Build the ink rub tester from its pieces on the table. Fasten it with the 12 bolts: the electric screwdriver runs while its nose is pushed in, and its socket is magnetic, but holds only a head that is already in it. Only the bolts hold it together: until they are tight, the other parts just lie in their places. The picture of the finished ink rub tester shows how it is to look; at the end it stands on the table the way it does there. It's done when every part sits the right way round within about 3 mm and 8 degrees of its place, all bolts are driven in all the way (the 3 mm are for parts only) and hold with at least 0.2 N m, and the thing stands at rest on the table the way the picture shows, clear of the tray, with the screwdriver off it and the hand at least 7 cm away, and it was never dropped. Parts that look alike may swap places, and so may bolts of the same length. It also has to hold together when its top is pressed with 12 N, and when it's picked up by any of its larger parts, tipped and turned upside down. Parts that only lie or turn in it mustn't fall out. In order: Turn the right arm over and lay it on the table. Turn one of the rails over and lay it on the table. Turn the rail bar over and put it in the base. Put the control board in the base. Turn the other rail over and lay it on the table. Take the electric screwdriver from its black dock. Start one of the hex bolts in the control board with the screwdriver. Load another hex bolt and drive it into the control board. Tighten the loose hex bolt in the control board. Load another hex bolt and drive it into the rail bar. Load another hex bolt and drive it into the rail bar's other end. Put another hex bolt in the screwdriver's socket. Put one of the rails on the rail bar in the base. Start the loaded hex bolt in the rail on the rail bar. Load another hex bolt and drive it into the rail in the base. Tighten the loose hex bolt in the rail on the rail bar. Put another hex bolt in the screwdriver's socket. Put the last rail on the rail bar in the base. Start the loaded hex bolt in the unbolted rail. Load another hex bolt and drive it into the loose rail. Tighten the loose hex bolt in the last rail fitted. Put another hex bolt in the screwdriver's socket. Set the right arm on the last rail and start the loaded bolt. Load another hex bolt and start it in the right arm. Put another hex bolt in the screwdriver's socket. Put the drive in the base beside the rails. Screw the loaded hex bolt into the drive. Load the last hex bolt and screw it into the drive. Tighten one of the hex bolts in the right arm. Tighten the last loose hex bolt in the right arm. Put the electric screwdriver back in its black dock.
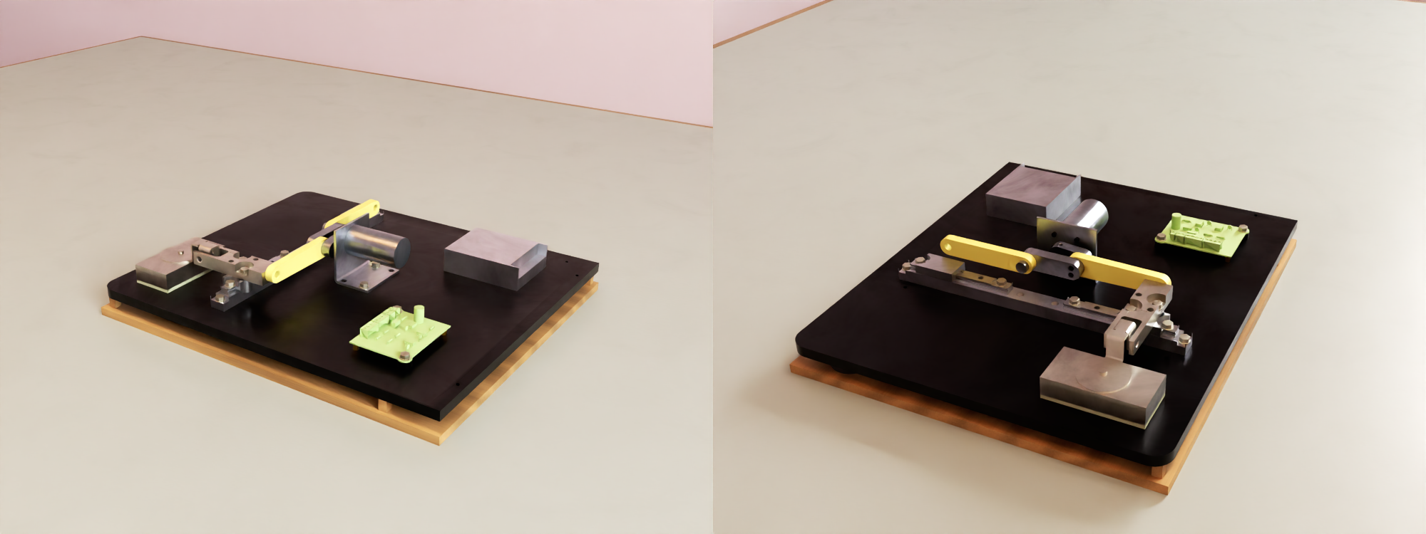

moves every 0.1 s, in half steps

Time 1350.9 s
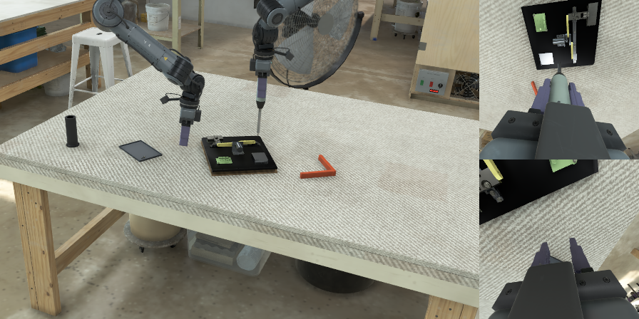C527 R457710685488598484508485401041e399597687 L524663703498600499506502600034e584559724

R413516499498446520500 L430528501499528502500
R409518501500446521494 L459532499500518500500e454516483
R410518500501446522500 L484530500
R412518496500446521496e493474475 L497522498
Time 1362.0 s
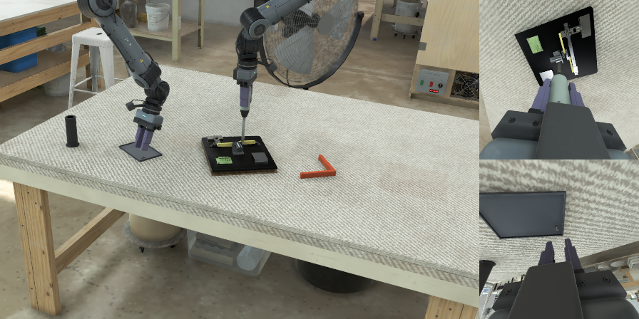C527 R422717682477593470577498436024e394586679 L514672703498600499521502598034e573565721

R497520501505506496485 L502516501
R496528502507508492500 L502524501
R497532505509508492500 L502528501
R496526502 L501522498
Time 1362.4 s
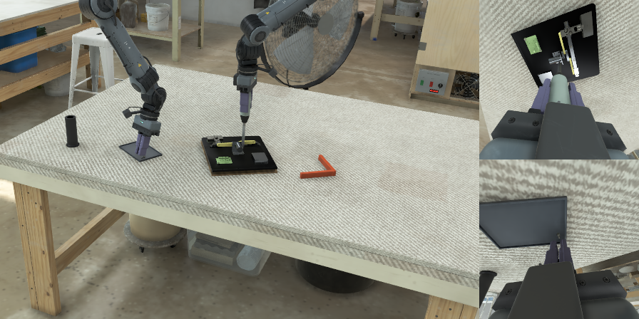C527 R421723683481595477574498432007e394588680 L514678703498600499521502598034e572568722

R499516502503502499500 L502512501
L503504499
R500502500
hold
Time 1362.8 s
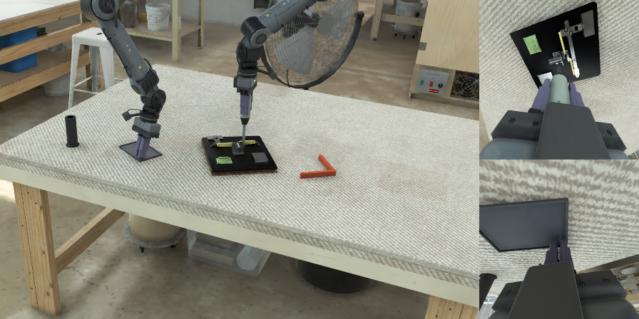C527 R421725683480595477573499432007e395589680 L514679703498600499521502598034e572569722

hold
hold
L500498500
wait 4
R498502499 L500500500
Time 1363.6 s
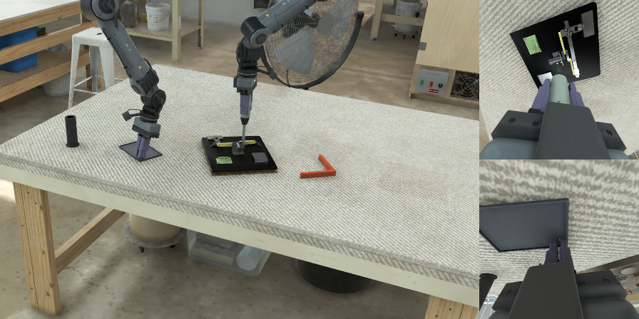C527 R421725683481595477573499432007e395589680 L514679703498600499521502598034e572569722

R499504497
R500506500 L499502502
R502506501 L499502502
R501508503 L501504503
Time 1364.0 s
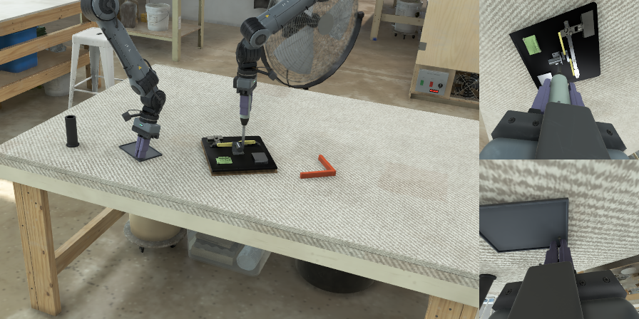C527 R421725683481595477573499432007e396590681 L514679703498600499521502598034e571569722

R501510503 L502504501
L502502501
hold
R501510503500500500493
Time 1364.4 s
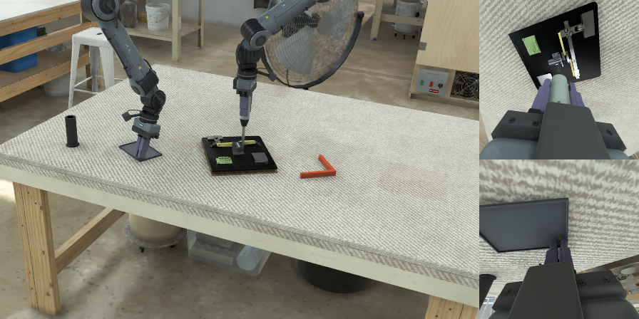C527 R421725683481595477573499432007e396590681 L514680703498600499521502598034e571570722

hold
hold
hold
hold
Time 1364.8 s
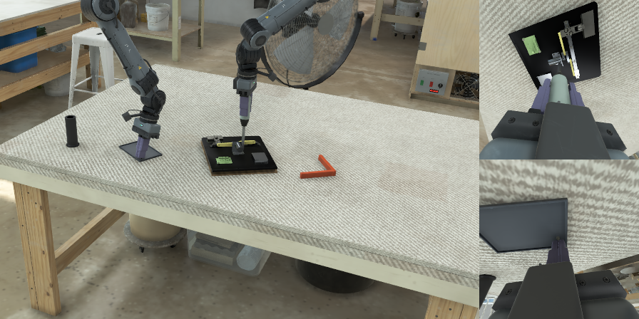C527 R421725683481595477573498432000e396590681 L514680703498600499521502598034e571570722

R500512504
hold
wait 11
R500508504
R498502503
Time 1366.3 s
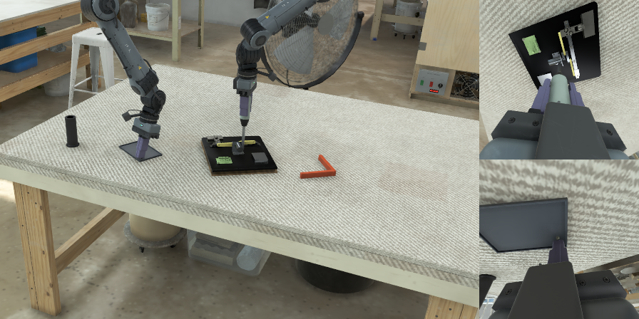C527 R421725683481595477573498432000e395590681 L514680703498600499521502598034e571570722

R498492503
R499472502
R501460498
R499468497
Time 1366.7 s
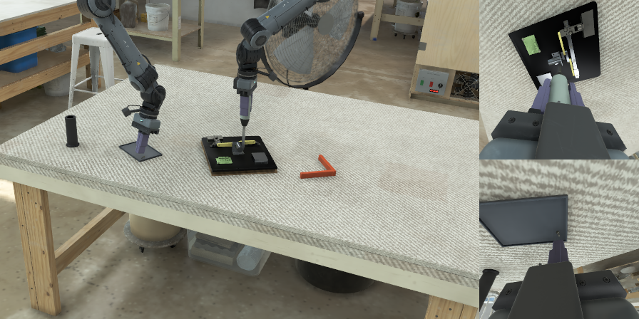C527 R421720683481595477573499432000e392586680 L514680703498600499521502598034e571570722

R502482501
hold
hold
hold
hold
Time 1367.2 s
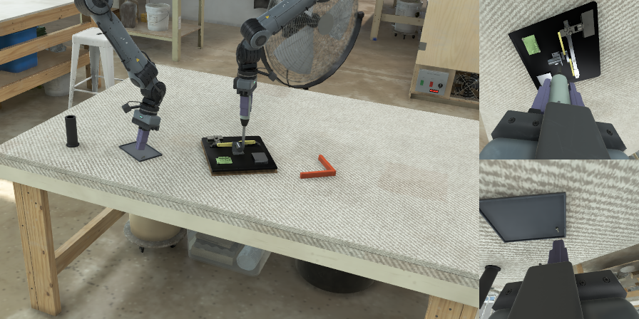C527 R421717683481595477573499432000e391585679 L514680703498600499521502598034e571570722

R500500500
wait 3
L500500500
L500502500
L500504500
hold
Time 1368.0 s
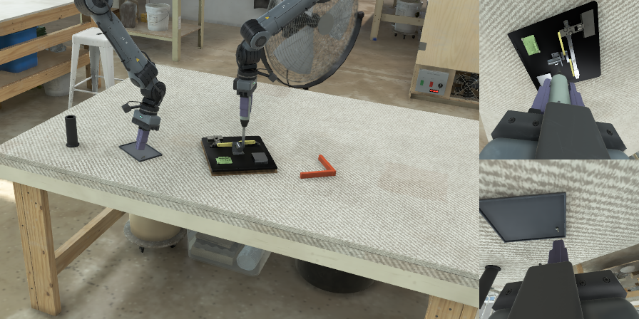C527 R421717683481595477573499432000e391585679 L514681703498600499521502598034e571570722

L500500500
L500500500
hold
L500502500
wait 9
L500498500
L500496500
L501494498
hold
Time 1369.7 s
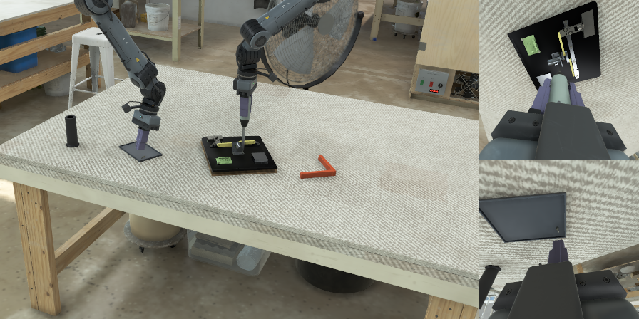C527 R421717683481595477573499432000e391585679 L514681703498600499521502598034e571570722

L500498500
L501502503
hold
L501502498
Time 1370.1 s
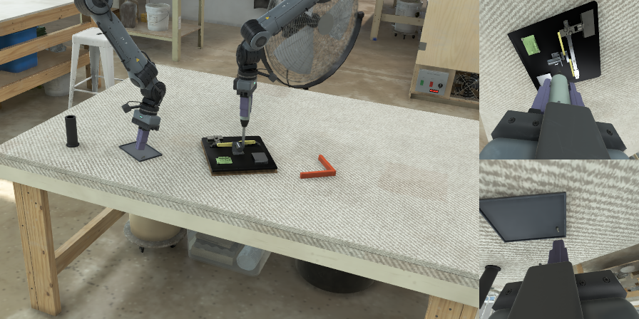C527 R421717683481595477573499432000e391585679 L514681704498600499521502598034e571570723

hold
hold
hold
hold
hold
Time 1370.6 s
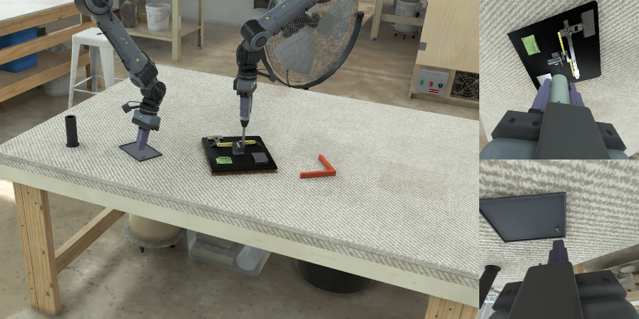C527 R421717683481595477573499432000e391585679 L514681703498600499521502598034e571570722

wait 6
L500502500
hold
L500506500
hold
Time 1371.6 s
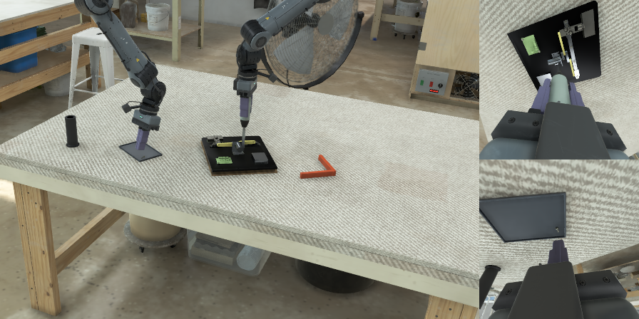C527 R421717683481595477573499432000e391585679 L514681703498600499521501598034e571570723

L500506500
hold
hold
L500506500
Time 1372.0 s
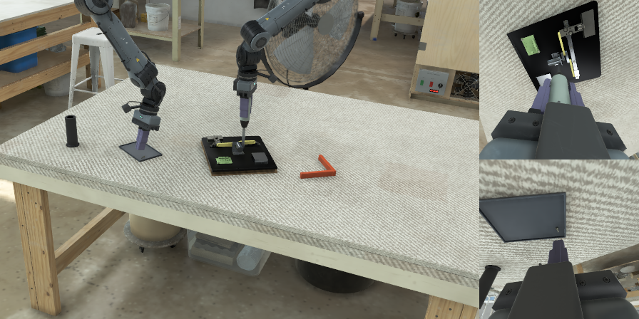C527 R421718683481595477573499432000e391585679 L514682703498600499521501598034e571571723

hold
hold
hold
L503506499
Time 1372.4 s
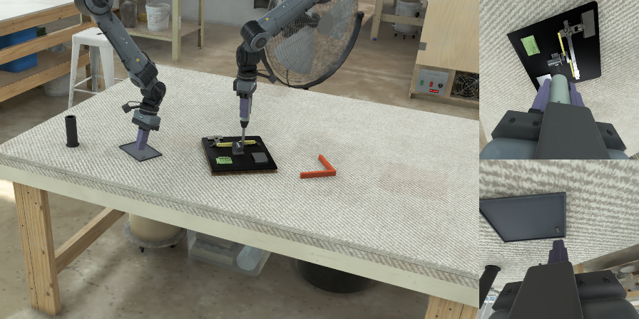C527 R421717683481595477573499432000e391585679 L514682703497600499521501598034e571571723

hold
hold
L500506500
hold
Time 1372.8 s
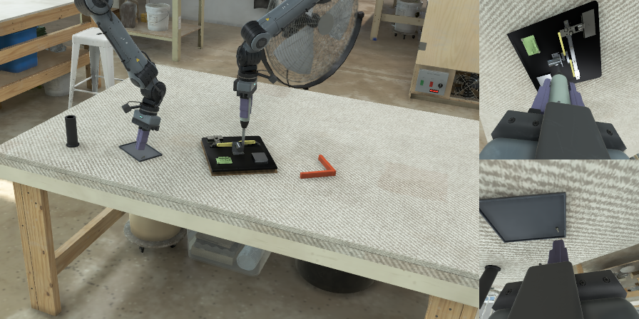C527 R421717683481595477573499432000e391585679 L514682703497600499521502598034e571571723

hold
hold
hold
hold
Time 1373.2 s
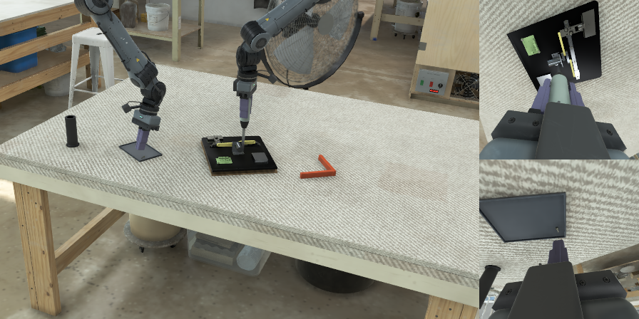C527 R421717683481595477573499432000e391585679 L514682703497600499521501598034e571571723

hold
hold
hold
hold
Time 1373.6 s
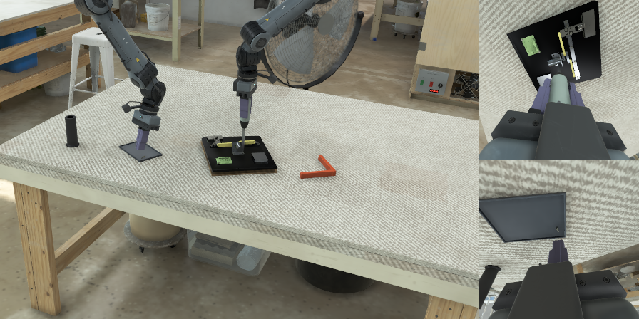C527 R421717683481595477573499432000e391585679 L514682703497600499521501598034e571571723

hold
hold
hold
hold
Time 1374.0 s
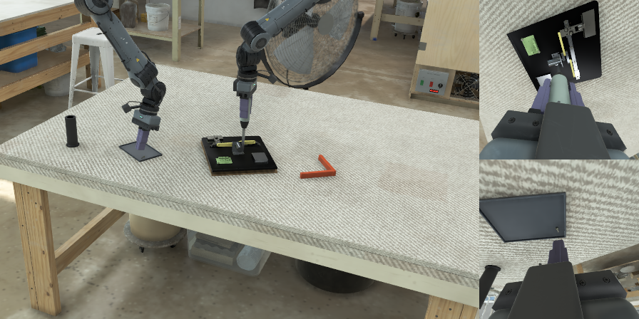C527 R421717683481595477573499432000e391585679 L514682703497600499521502598034e571571723

R500500500500500500514
R500500500500500500510 L500506500
L499508502
R500498500
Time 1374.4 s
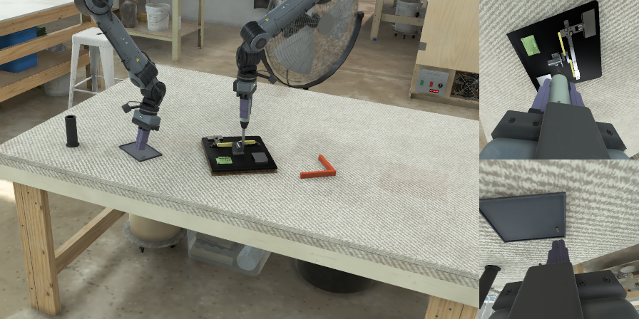C527 R421717683481595477573498432008e391585679 L514683703498600499521501598034e570571723

R501494503
R501492503
R502492501 L500506500
hold
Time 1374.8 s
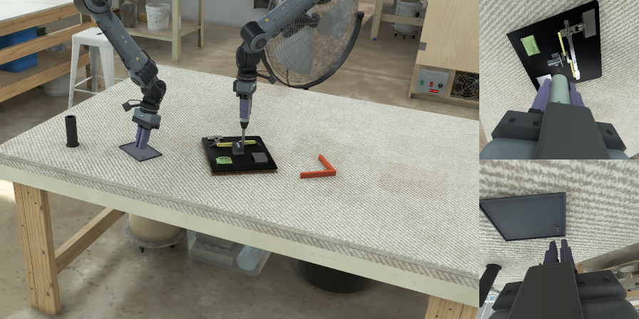C527 R422716683481595477573499432010e390584679 L514683703498600499521502598034e570571723

R500498500 L500508500
hold
hold
hold
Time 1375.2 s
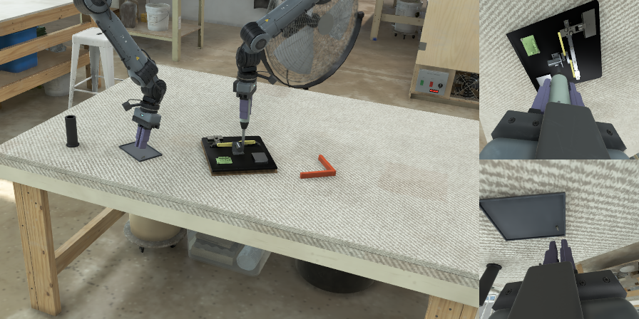C527 R422716683481595477573499432010e390584679 L514683703498600499521501598034e570571723

hold
L499508502
hold
hold
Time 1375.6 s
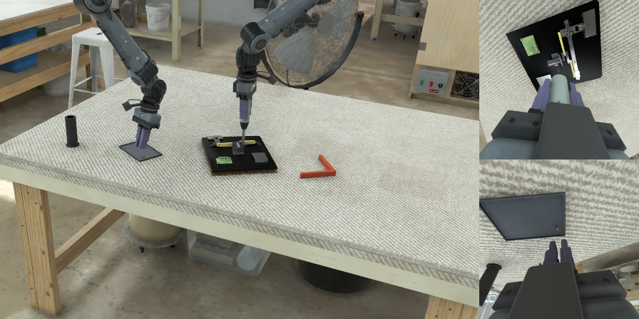C527 R422716683481595477573498432010e390584679 L514683703498600499521501598034e570572723

hold
hold
L499508502
hold
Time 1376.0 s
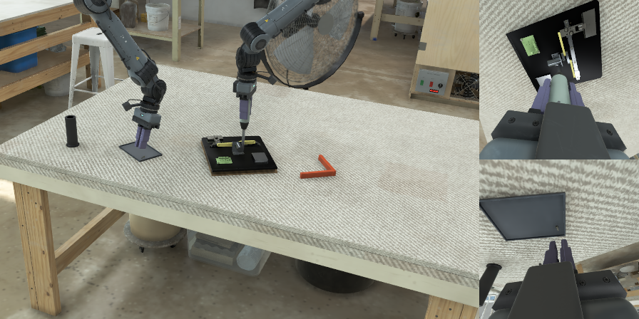C527 R422716683481595477573498432010e390584679 L514683703498600499521501598034e570572723

hold
hold
hold
hold
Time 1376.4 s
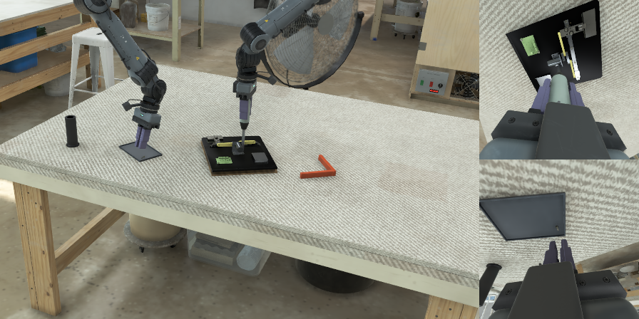C527 R422716683481595477573498432010e390584679 L514683703498600499521501598034e570572723

hold
hold
hold
hold
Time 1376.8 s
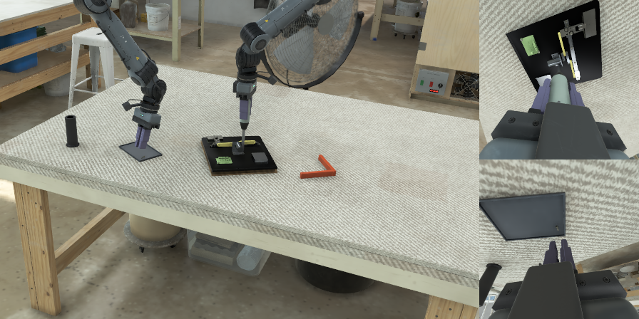C527 R422716683481595477573498432010e390584679 L514683703498600499521502598034e570572723

hold
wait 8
L500500500
L499490502
L499484502
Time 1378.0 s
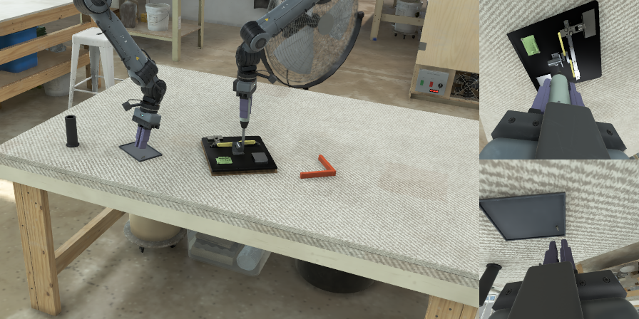C527 R422716683481595477573499432010e390584679 L514682703498600498521502598034e571571723

L498480499
L499468497500502500500
L500456500e510470490
L501454503
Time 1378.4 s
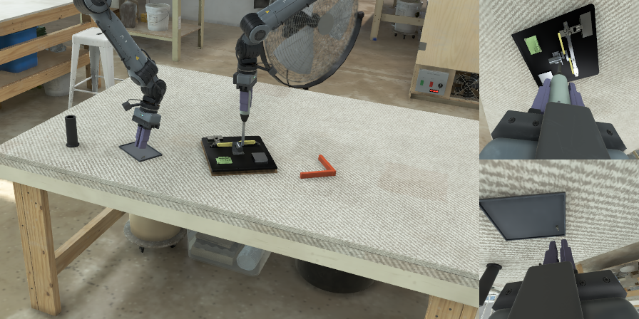C527 R422716683481595477573498432010e390584679 L514674703498600498522502598034e572567721

L502464501
L500480500
hold
L500498500
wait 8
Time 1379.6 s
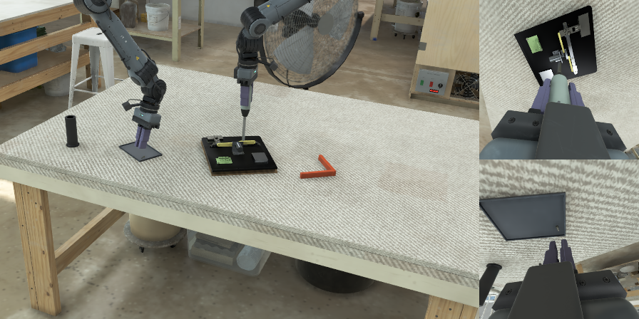C527 R422716684481595477573499432010e390584679 L514671704498600499522502598034e574564721

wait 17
R500500500501500498505
hold
R501500498500500500511
R504502498
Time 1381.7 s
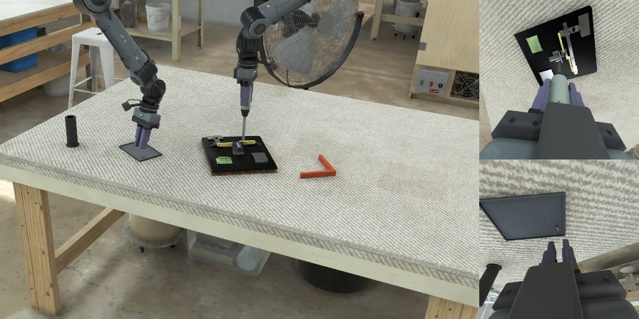C527 R422716683481596477573498432021e390584679 L514671704498600499522502598034e574564721

R503504495500500500503
R500504496
hold
R500502500
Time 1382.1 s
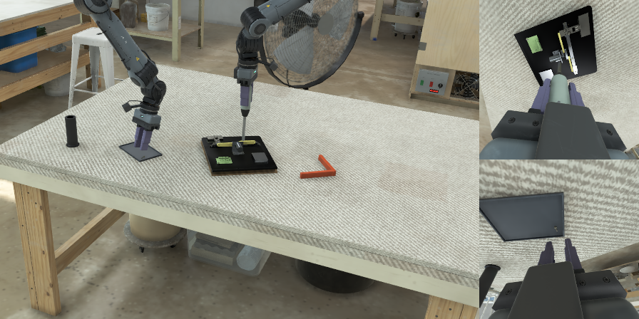C527 R422716683481596477573498432024e391584679 L514671704498600499522502598034e574564721

hold
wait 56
R500500500500500500506
R500498500
R500496500500500500523
